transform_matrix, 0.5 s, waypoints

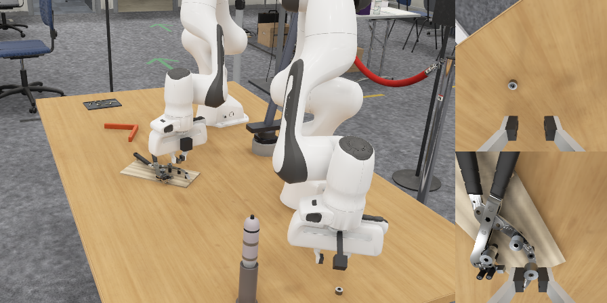R 359 79 822, 0 0 -100, -97 -25 0, 15. L 238 743 847, 3 -8 -100, 87 -48 6, 30. Camera 856 1509 1522, -39 -83 -41, -91 41 4
right matrix: 0.254 -0.967 0.000 0.359 -0.967 -0.254 -0.002 0.079 0.002 0.000 -1.000 0.822; gripper: 0.015
left matrix: 0.485 0.874 0.029 0.238 0.873 -0.481 -0.076 0.743 -0.052 0.063 -0.997 0.847; gripper: 0.030

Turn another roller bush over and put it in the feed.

right matrix: 0.254 -0.967 0.002 0.359 -0.967 -0.254 -0.002 0.079 0.002 -0.001 -1.000 0.822; gripper: 0.000
left matrix: 0.496 0.868 -0.003 0.221 0.868 -0.496 0.000 0.771 -0.001 -0.002 -1.000 0.812
